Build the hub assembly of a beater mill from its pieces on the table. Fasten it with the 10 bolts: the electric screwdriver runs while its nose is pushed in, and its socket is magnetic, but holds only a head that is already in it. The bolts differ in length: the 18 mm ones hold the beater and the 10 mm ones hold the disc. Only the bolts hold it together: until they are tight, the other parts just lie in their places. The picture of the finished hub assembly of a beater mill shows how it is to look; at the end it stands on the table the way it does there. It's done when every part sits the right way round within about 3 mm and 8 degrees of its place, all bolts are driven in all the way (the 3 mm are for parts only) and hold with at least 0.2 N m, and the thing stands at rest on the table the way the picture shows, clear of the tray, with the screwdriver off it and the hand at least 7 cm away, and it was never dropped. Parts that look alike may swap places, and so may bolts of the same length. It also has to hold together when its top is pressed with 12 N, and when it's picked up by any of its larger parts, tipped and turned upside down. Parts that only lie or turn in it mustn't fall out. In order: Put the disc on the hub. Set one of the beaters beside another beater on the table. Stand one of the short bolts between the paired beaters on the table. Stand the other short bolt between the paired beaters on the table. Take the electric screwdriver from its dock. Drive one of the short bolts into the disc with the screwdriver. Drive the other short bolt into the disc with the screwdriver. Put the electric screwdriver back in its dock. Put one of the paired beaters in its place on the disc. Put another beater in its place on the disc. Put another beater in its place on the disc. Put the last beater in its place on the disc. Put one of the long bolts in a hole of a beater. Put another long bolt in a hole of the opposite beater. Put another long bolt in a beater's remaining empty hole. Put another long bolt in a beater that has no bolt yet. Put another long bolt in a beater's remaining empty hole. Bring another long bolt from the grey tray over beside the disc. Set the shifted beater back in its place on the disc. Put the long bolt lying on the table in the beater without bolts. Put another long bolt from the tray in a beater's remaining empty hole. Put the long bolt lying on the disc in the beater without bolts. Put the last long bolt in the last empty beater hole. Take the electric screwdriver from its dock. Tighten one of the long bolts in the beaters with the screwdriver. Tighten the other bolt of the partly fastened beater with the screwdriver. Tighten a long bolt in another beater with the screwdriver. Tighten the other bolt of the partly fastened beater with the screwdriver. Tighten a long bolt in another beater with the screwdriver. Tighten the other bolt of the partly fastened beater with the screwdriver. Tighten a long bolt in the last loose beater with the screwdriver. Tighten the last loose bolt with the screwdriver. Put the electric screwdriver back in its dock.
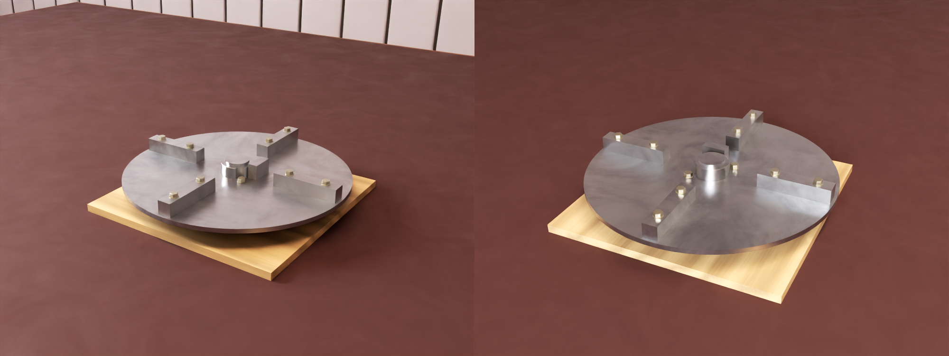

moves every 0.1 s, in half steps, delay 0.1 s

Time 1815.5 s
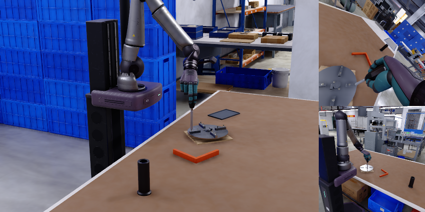C517 R532632688498599489489489401019t516530624i523564624m507567624r490543556l478542550e477517736

R496484498
R496478498
R496480498
hold
hold
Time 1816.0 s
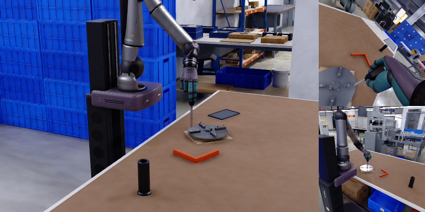C517 R532629687498599489489489401019t516530624i523564624m507567624r490543556l478542550e474517735

hold
hold
hold
hold
hold
